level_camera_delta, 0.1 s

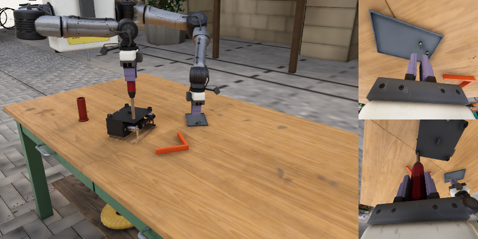R -189 320 1184, 0 100 1, 5 -1 100, 30. L 68 547 1382, -6 100 -1, 19 0 -98, 11. Base. Camera 1363, -1 39 92, 100 2 0

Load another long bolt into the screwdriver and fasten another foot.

R500505500499500500470 L500500500 B500500500
